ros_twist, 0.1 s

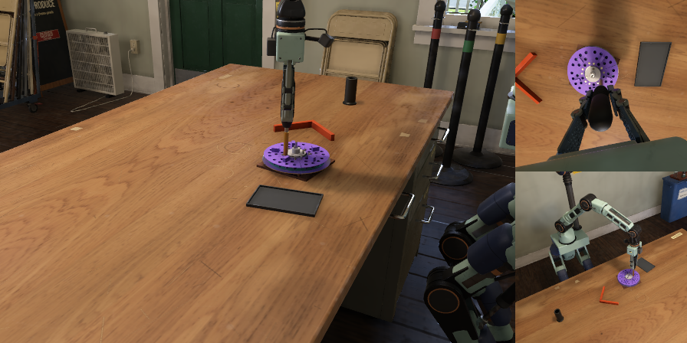R 559 293 150, 1 0 -100, -43 90 -1, 32. Base. Camera 110 1312 509, 42 -81 -42, -89 -46 1

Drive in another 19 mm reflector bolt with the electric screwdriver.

twist: {linear: {x: 0.000, y: 0.000, z: 0.000}, angular: {x: 0.00, y: 0.00, z: 0.00}}
gripper: {position: 0.000}
cmd_vel: {linear: {x: 0.000, y: 0.000}, angular: {z: 0.00}}
